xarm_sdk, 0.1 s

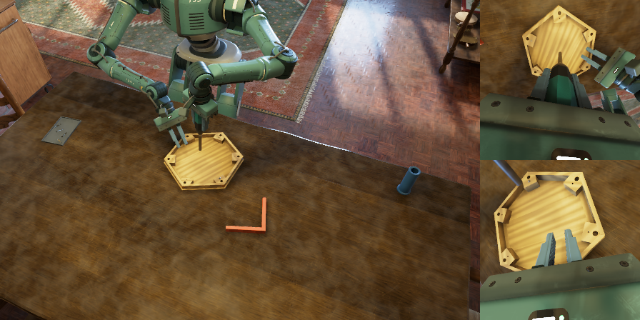R 465 139 79, 34 57 -75, 77 -63 -12, 18. L 501 252 257, -6 -11 -99, -35 -93 13, 34. Base. Camera 1259 703 1111, -59 -24 -77, -38 92 0
right.set_servo_cartesian([465.2, 139.1, 79.2, -170.6, -40.4, 44.7])
right.set_gripper_position(139)
left.set_servo_cartesian([501.5, 252.2, 257.1, 172.8, 1.1, -20.8])
left.set_gripper_position(260)
base.move(0.0, 0.0, 0.0)

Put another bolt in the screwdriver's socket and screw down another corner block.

right.set_servo_cartesian([471.8, 87.5, 81.1, -166.2, -34.7, 36.2])
left.set_servo_cartesian([484.6, 206.0, 270.0, 167.5, 0.9, -24.4])
left.set_gripper_position(0)
base.move(0.0, 0.2, 0.0)
